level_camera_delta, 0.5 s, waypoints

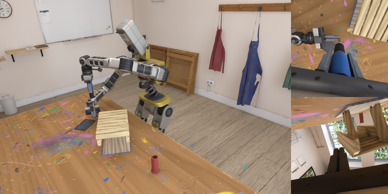R -423 761 1349, 35 6 -94, 94 0 35, 2. L -411 546 1340, 0 100 0, 13 0 -99, 36. Base. Camera 868, -3 42 91, 100 6 0

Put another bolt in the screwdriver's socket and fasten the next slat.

R500500500500500500503 L499517501500500500490 B500500500
